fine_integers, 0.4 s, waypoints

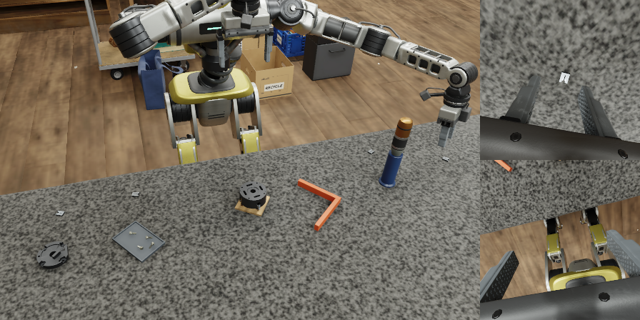R 278 29 350, 0 1 -100, 0 -100 -1, 110. L 407 635 79, 9 4 -99, -57 82 -2, 48. Base. Camera 1242 -236 842, -74 20 -64, 25 97 1
27757,2890,35005,-31353,-10,3,11000,40684,63524,7895,-9135,28970,217,4819,0,0,0

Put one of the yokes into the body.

27744,2889,34999,-31358,-13,18,11000,41048,64404,4262,-8950,29228,427,4819,2,0,-4
